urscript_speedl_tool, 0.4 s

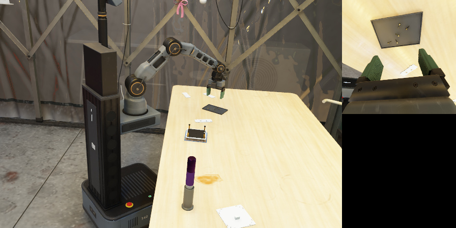R 328 738 1966, 0 100 1, 85 0 -53, 84. Base. Camera 1613, 2 41 91, 100 -5 0

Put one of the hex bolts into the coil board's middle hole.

speedl(in_tool([0.005, 0.013, 0.081, 0.00, 0.00, -0.87]), a=5)
rq_move(105)
set_base([0.000, 0.000, 0.000])
